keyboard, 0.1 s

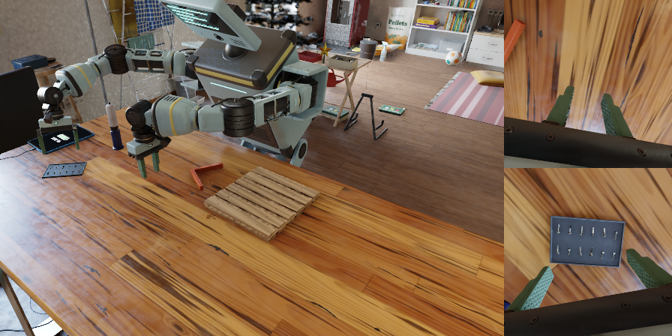R -747 734 1318, 4 97 -24, -90 -7 -43, 110. L -337 686 1083, 0 100 1, -63 0 -78, 41. Base. Camera 818, 0 53 85, 100 -1 0

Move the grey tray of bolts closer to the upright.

R> f1 s1 i1 q4 j1
